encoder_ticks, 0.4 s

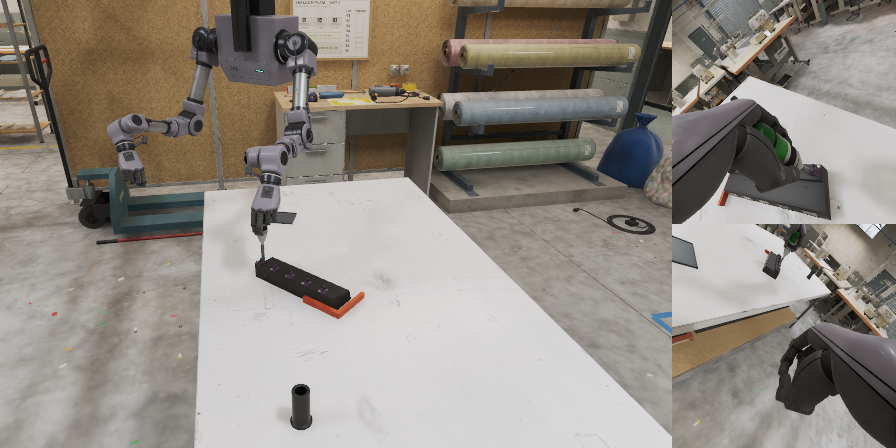R joints 13 8 94 40 -87 -55, 502 -228 142, 0 0 -100, 49 87 0, 0, tips 16 41 108, 21 50 109, 5 44 70, -11 40 62, -27 38 56. L joints 27 14 71 6 -61 16, 628 408 171, 3 -5 -100, -95 -32 -1, 28, tips 15 -20 124, 22 -63 125, 5 -63 124, -12 -43 56, -28 -40 51. Torso joints 563. Base. Camera 1670 1159 831, -81 -38 -45, -44 90 2
2201,2143,3122,2502,1056,1417,0,16,41,108,21,50,109,5,44,70,-11,40,62,-27,38,56,2351,2206,2861,2111,1351,2234,28,15,-20,124,22,-63,125,5,-63,124,-12,-43,56,-28,-40,51,563,0,0,2048

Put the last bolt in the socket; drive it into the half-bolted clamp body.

2200,2143,3123,2503,1055,1417,0,16,42,107,21,49,108,5,44,70,-12,40,62,-27,38,56,2348,2203,2858,2109,1353,2235,13,18,-51,114,21,-48,119,4,-49,118,-12,-43,56,-27,-40,51,563,0,0,2048
